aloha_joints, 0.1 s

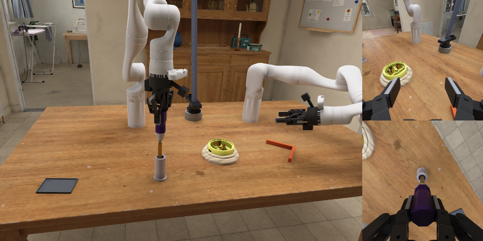R joints 12 28 7 81 -3 71 47, 555 -265 249, 2 0 -100, 78 -62 1, 32. L joints -41 86 -75 68 8 101 106, 456 256 185, -62 -74 -25, -77 64 0, 76. Camera 1357 -371 578, -90 20 -39, 20 98 4
[-0.723, 1.495, -1.308, 1.188, 0.147, 1.761, 1.850, 0.89, 0.211, 0.483, 0.126, 1.414, -0.055, 1.232, 0.817, 0.38]

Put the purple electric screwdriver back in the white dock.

[-0.722, 1.495, -1.307, 1.187, 0.146, 1.761, 1.848, 0.89, 0.208, 0.493, 0.123, 1.442, -0.056, 1.194, 0.819, 0.26]
